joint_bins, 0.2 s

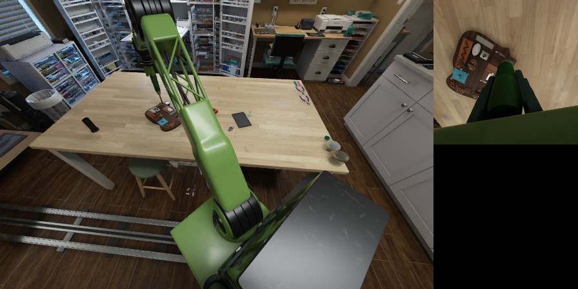R joints 10 48 73 0 59 -64, 1012 -160 173, 2 0 -100, 81 -58 1, 37. Torso joints 555. Base. Camera -2 145 710, 48 -41 -78, -65 -76 0

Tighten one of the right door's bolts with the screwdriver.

128 128 128 128 128 128 70 128 128 128 128
